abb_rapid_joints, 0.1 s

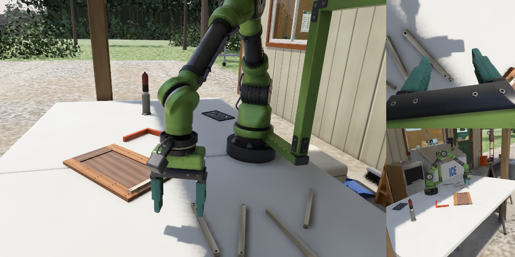R joints -53 35 -8 96 -8 57 138, 311 336 59, 0 3 -100, 93 -38 -1, 74. Camera 393 787 382, -22 -92 -33, -97 22 2
MoveAbsJ [-52.5,34.8,-7.8,95.7,-7.5,57.0,138.1], vmax, fine, tool0;
g_MoveTo 73.9;

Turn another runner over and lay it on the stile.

MoveAbsJ [-46.6,32.3,-2.0,100.2,-5.7,51.4,122.1], vmax, fine, tool0;
g_MoveTo 33.9;
